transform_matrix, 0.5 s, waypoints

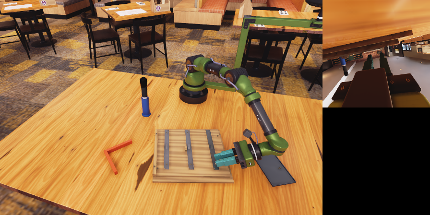R 485 196 50, 27 -89 -38, 96 28 3, 22. Camera 1059 164 720, -75 -26 -60, -31 95 -2
matrix: -0.082 0.960 0.267 0.485 0.371 0.278 -0.886 0.196 -0.925 0.026 -0.379 0.050; gripper: 0.022

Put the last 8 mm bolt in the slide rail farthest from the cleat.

matrix: 0.297 0.916 0.270 0.474 0.574 0.054 -0.817 0.236 -0.763 0.397 -0.510 0.067
